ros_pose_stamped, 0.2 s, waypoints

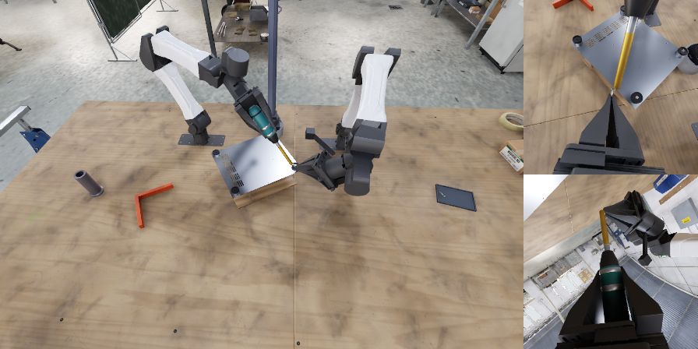R 278 10 252, 79 57 -24, -44 79 42, 33. L 327 100 157, -16 -69 -71, -93 35 -13, 2. Camera 806 51 719, -62 -8 -78, -8 100 -4
right_pose: {position: {x: 0.2777, y: 0.0098, z: 0.2516}, orientation: {x: -0.070, y: 0.783, z: 0.313, w: 0.533}}
right_gripper: {position: 0.0329}
left_pose: {position: {x: 0.3273, y: 0.1001, z: 0.1566}, orientation: {x: 0.505, y: -0.773, z: 0.265, w: 0.278}}
left_gripper: {position: 0.0017}

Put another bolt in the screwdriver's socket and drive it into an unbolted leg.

right_pose: {position: {x: 0.2773, y: 0.0112, z: 0.2507}, orientation: {x: -0.105, y: 0.781, z: 0.314, w: 0.530}}
right_gripper: {position: 0.0229}
left_pose: {position: {x: 0.3292, y: 0.1026, z: 0.1536}, orientation: {x: 0.498, y: -0.764, z: 0.277, w: 0.303}}
left_gripper: {position: 0.0000}
